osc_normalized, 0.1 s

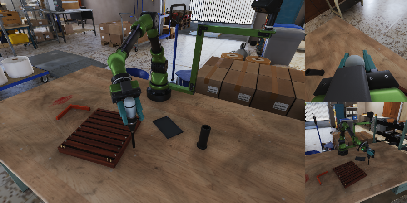R 547 199 254, 48 65 -58, 80 -60 0, 42. Camera 871 459 586, -72 -42 -54, -51 86 1

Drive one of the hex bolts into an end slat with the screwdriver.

[0.056, -0.105, -0.055, -0.010, 0.002, -0.046, 0.33]
